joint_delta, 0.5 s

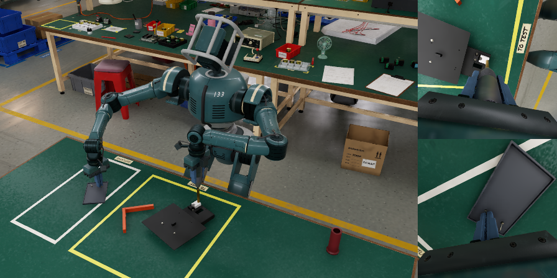R joints 61 58 -75 85 -104 79 -53, 484 -367 15, 0 0 -100, 98 -18 0, 2. L joints 88 37 -86 114 -90 93 -23, 395 109 167, -1 -1 -100, -98 17 0, 37. Torso joints 352. Base. Camera 1550 816 1202, -74 -42 -53, -49 87 -1

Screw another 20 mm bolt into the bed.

R500500500500500500500498 L496500498501495497500463 B500500500
